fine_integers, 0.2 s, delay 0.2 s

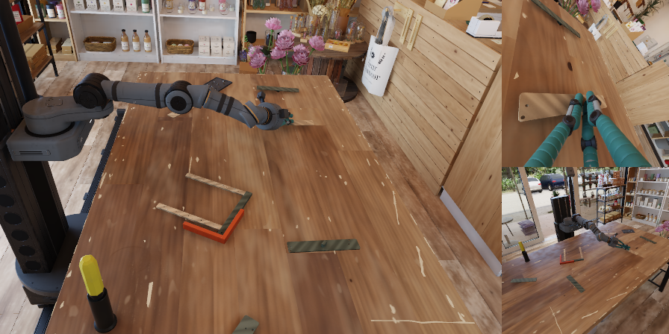R 912 164 47, 62 66 -42, 29 31 91, 10. Base. Camera 593 -1160 802, 11 79 -60, 99 -9 6
91223,16413,4693,8690,21915,13960,1012,0,0,0

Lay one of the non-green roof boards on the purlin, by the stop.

91172,16510,5092,8674,21915,13965,840,-2,-19,1
